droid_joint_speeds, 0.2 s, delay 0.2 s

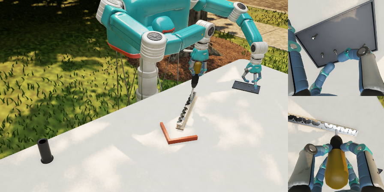R joints 76 21 -69 101 81 -95 7, 357 -4 195, -4 -1 -100, 9 100 -1, 26, tips 0 -19 123, 20 0 122, 0 21 123, -19 0 123. L joints 47 65 -71 86 -102 64 -102, 447 414 28, 0 0 -100, -70 -71 0, 13, tips 0 13 111, 95 0 110, 0 -13 111, -96 0 109. Torso joints 490. Base. Camera 1002 -911 734, -64 56 -53, 66 75 0

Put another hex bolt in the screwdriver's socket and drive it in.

[-0.01, 0.02, -0.01, 0.08, -0.07, 0.02, 0.05, 0.91, 0.000, 0.000, 0.000, 0.000, 0.000, 0.000, 0.000, 0.000, 0.000, 0.005, 0.000, -0.004, 0.00, 0.00, 0.00, 0.00, 0.00, 0.00, 0.00, 0.90, 0.000, 0.000, 0.000, 0.000, 0.000, 0.000, 0.000, 0.000, 0.000, 0.000, 0.000, 0.000, 0.000, 0.000, 0.000, 0.00]
